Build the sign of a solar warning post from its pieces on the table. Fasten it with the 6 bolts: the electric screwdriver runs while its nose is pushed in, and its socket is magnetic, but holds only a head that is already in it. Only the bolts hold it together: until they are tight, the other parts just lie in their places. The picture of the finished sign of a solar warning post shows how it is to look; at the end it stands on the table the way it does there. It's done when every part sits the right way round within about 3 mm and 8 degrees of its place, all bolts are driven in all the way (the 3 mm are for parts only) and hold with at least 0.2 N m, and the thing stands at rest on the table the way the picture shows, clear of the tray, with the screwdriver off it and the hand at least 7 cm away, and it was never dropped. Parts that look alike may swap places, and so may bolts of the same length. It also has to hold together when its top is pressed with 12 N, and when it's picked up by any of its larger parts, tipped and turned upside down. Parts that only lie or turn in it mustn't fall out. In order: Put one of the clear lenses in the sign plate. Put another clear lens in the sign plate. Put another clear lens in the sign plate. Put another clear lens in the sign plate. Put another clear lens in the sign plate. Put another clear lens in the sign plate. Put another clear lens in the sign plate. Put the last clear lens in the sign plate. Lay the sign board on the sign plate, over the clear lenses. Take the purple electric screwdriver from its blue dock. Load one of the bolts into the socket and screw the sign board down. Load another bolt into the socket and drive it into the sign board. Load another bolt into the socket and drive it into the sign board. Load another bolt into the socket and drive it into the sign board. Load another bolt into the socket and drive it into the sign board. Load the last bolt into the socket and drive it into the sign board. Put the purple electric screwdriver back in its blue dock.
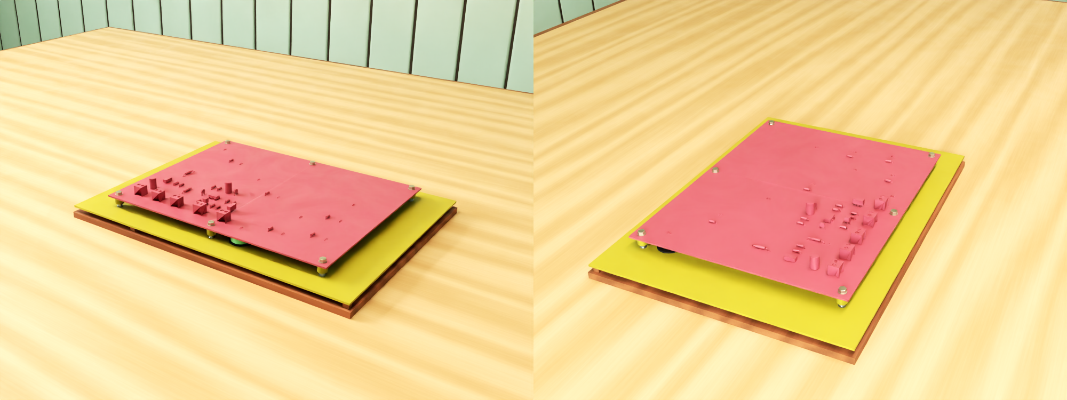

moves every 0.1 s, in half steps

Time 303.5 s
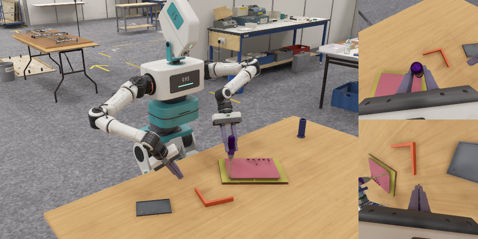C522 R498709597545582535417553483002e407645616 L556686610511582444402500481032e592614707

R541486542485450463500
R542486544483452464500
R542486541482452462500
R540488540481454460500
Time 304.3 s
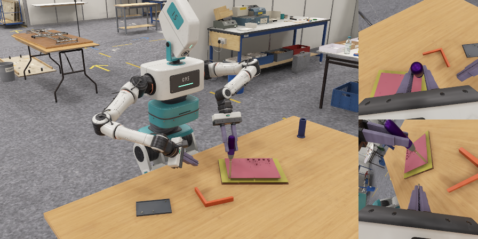C522 R516703615559563550491567426002e411653617 L556686610511582444402500481032e592614707

R540484540475462454500
R539484538475464454500
R540484537474464452500
R540486536474466451500
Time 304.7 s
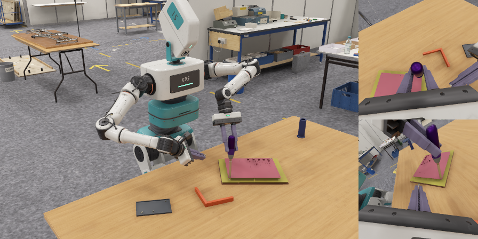C522 R526699624564551557535546419002e415659617 L556686610511582444402500481032e592614707

R537486539474470451500
R535486540474472452500
R534488538474472455500
R532494535478478464500
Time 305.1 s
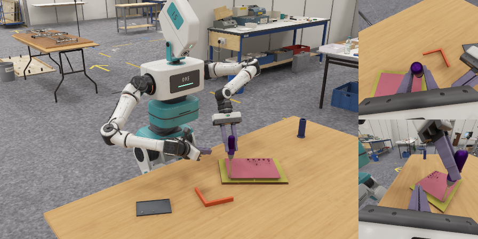C522 R534696632567539563564511424002e419666619 L556686610511582444402500481032e592614707

R530502531489488479500
R523504522495496491500
hold
hold
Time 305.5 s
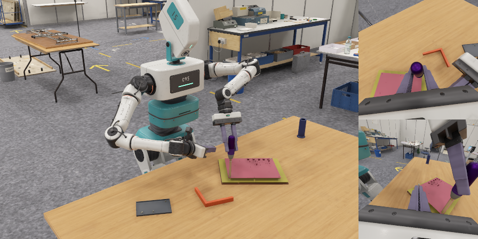C522 R539697637567536564569500428002e423670620 L556686610511582444402500481032e592614707

R499500498500500500500
R500500500
hold
hold
L501500497
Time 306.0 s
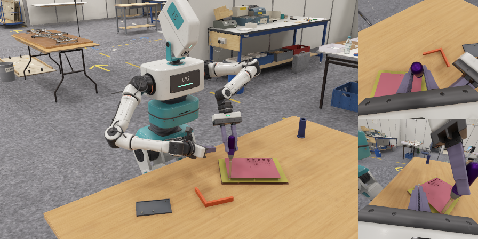C522 R539697637567536564569500428002e423670620 L556686610511582444402500481032e592614707

L502500499
L503500501
hold
L502500504
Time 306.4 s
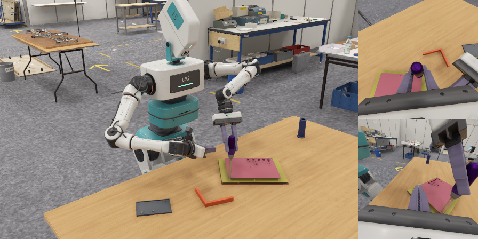C522 R539697637567536564569500428002e423670620 L556686610510582444402500481032e593614707

hold
L498500501
hold
L497500499
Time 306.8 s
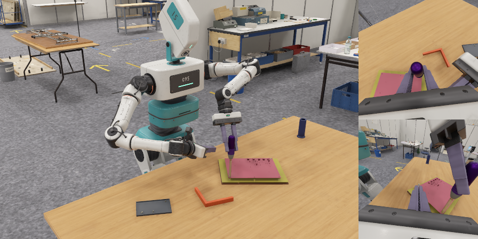C522 R539697637567536564569500428002e423669620 L556686611511582444402500481032e593614707

L499502498
L498502496
L500502496
L503502496
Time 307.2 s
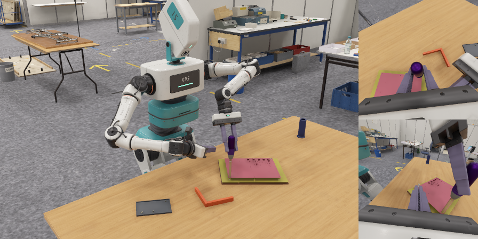C522 R539697637567536564569500428002e423669620 L556686610511583445402500481032e592614707

L504500498
L505502502
L505502504
L502502504
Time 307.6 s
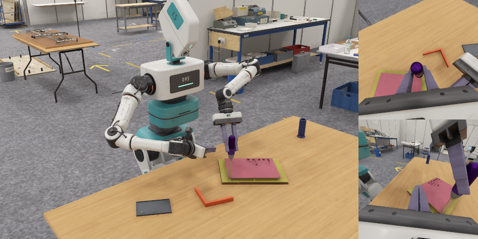C522 R539697637567536564569500428002e423669620 L556686611510582444402499481032e593614708

L499502503
L498502501
L499504498
L498508496
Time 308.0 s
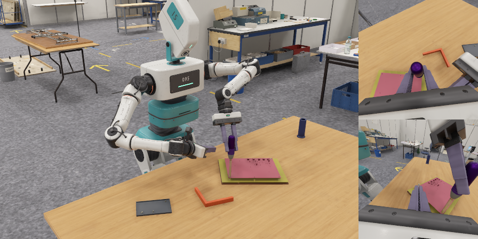C522 R539697637567536564569500428002e423669620 L556686611511582444402500481032e593614707

L499512498
L499510498
hold
hold
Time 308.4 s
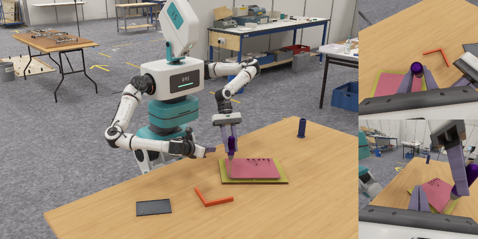C522 R539697637567536564569500428002e423669620 L556687610511582444402500481032e592615707

L500508500
L502508499
hold
hold
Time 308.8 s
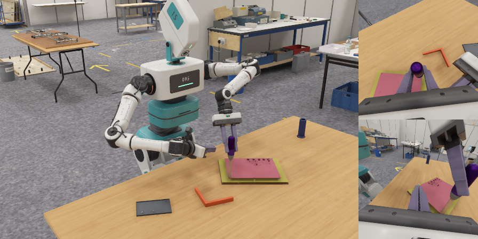C522 R539697637567536564569500428002e423669620 L556687610511582444402500481032e592615707

hold
hold
hold
L499510498
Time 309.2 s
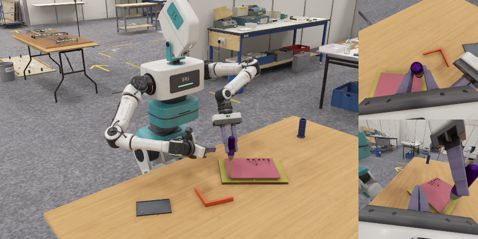C522 R539697637567536564569500428002e423670620 L556687610511582444402500481032e592615707

hold
L502508499
hold
hold
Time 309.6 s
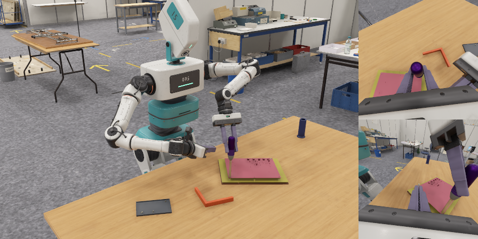C522 R539697637567536564569500428002e423669620 L556687610511582444402500481032e592615707

L501508497
L501510497
hold
hold
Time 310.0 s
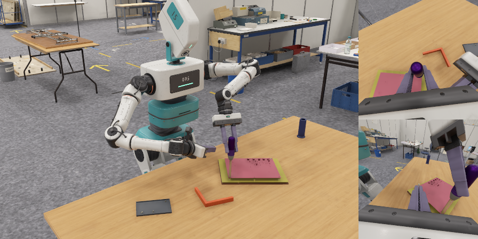C522 R539697637567536564569500428002e423669620 L556688610511582444402500481032e592615707

hold
hold
hold
hold
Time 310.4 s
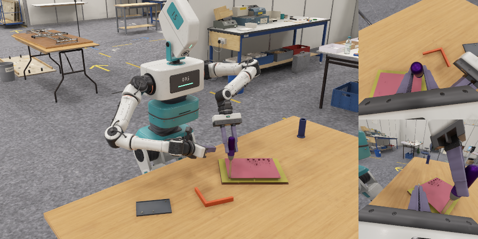C522 R539697637567536564569500428002e423669620 L556688610511582444402500481032e592615707

L500508500
hold
hold
hold
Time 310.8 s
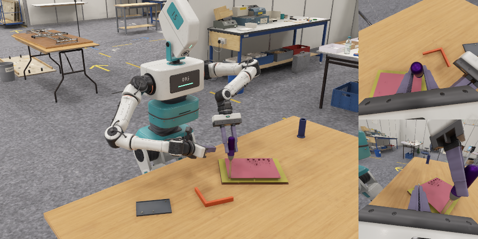C522 R539697637567536564569500428002e423669620 L556688610511582444402500481032e592615707

hold
L502510499
hold
hold
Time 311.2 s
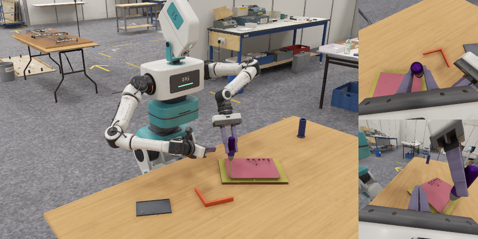C522 R539697637567536564569500428002e423669620 L556688611511582444402500480032e592615707

L499508498
hold
hold
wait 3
L502504499
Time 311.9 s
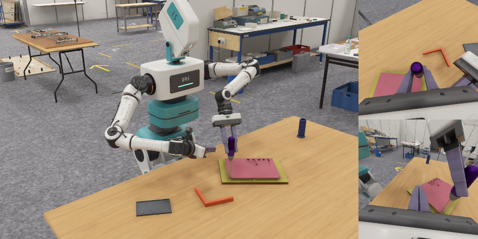C522 R539697637567536564569500428002e423669620 L556688610511582444402500481032e592615707

L500496500
L500492500
L500488500
L500482500
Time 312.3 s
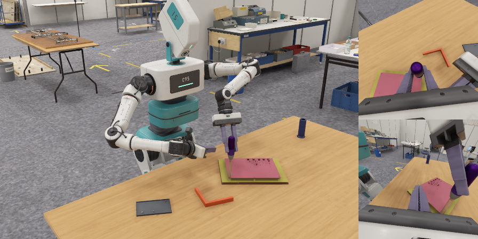C522 R539697637567536565569500428002e423670620 L556687610511582444402500481032e593615707

L500474500
L500484500
L499494498
hold
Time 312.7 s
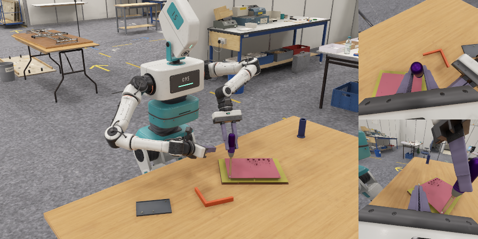C522 R539697637567536564569500428002e423669620 L556684610511582444402500481032e592613708

hold
hold
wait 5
L500494500
L500478500
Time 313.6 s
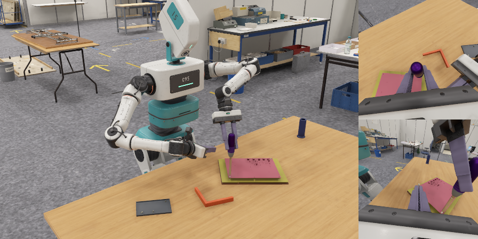C522 R539697637567536564569500428002e423669620 L556683610511582444402500481032e592613708

L500458500
L500432500
L499416507
L491424534500498500500
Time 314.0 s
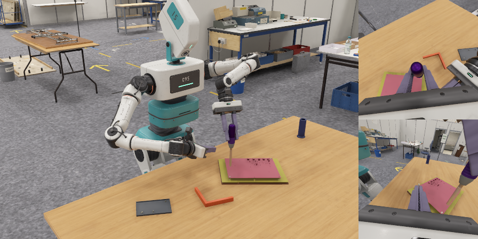C522 R539697637567536565569500428002e423669620 L556670611511582444402500481032e592606710

L483444561
L479458579500496500500
L478468589
L476472590500496500500e513462545
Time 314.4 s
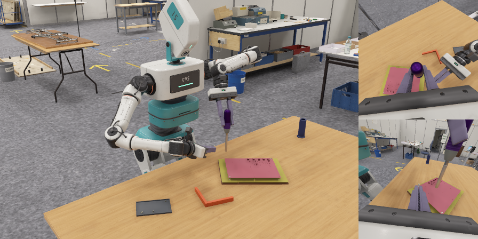C522 R539697637567536565569500428002e423670620 L552659627512582444402500479032e596599719

R501502502 L477474585502494499500
R509506509 L482480564
R518510517 L490488541
R529514525 L495496521
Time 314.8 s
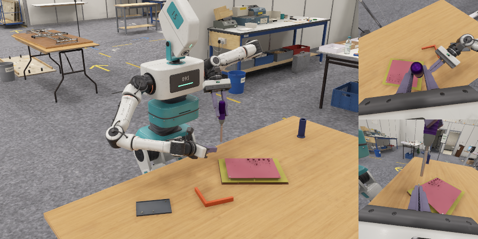C522 R541698639567536565569500428002e424670620 L548655642514582445403501476032e597593726

R532516530
R528514526
R518510517
R509506509
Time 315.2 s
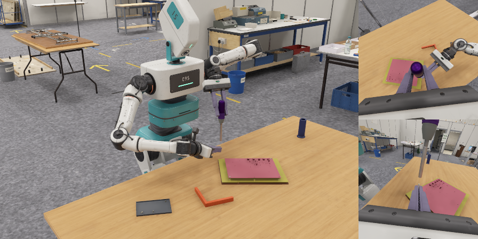C522 R547701644567536565569500428002e429673621 L548655642514582445403501476032e597593726

L500498500
hold
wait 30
L500500500
L499508498
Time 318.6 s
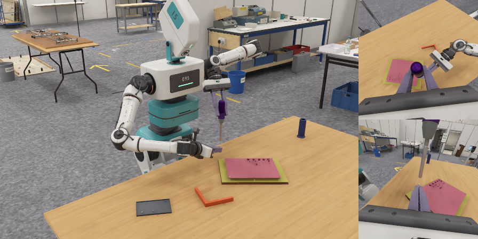C522 R547701645567536564569500428002e429673621 L548655642514582445403501476032e597593726

L497518499
L497522499
L500522500
L500516500
